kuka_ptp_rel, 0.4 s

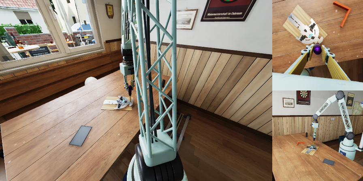R joints 43 19 121 0 39 -19, 464 -406 964, 0 -1 -100, -40 -92 1, 34. Torso joints 12. Base. Head -56 37. Camera 29 138 1456, 45 -67 -60, -83 -56 0

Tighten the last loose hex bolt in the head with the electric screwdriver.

PTP_REL {A1 0.00, A2 0.35, A3 0.28, A4 0.00, A5 -0.64, A6 0.00}
GRIP(0.0)
